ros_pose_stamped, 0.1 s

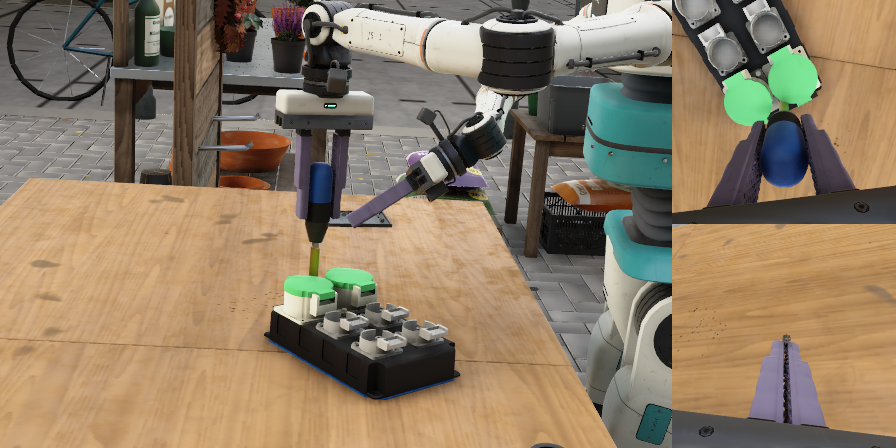R 501 -34 852, 79 26 -56, 9 -94 -32, 3. L 528 273 947, 1 2 -100, 91 42 2, 36. Base. Camera 337 1789 1363, 10 -96 -27, -99 -12 6
right_pose: {position: {x: 0.5013, y: -0.0337, z: 0.8520}, orientation: {x: -0.882, y: 0.031, z: -0.441, w: 0.164}}
right_gripper: {position: 0.0027}
left_pose: {position: {x: 0.5281, y: 0.2734, z: 0.9472}, orientation: {x: -0.537, y: -0.844, z: -0.012, w: 0.003}}
left_gripper: {position: 0.0361}
base: {forward: 0.0000, left: 0.0000, turn_left: 0.000}

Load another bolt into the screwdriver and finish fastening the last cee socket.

right_pose: {position: {x: 0.4839, y: 0.0006, z: 0.8449}, orientation: {x: -0.856, y: -0.022, z: -0.497, w: 0.140}}
right_gripper: {position: 0.0001}
left_pose: {position: {x: 0.5272, y: 0.2739, z: 0.9382}, orientation: {x: -0.537, y: -0.843, z: -0.010, w: 0.004}}
left_gripper: {position: 0.0003}
base: {forward: -0.0002, left: 0.0000, turn_left: 0.000}
